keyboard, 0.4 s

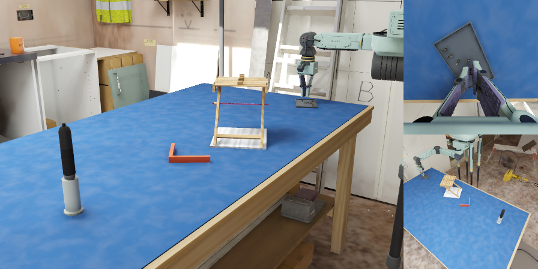R 481 479 2034, 0 100 0, -80 0 60, 6. Base. Camera 529, 0 32 95, 100 1 0

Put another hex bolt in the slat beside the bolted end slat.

> a42 r37 s65 e9 x6
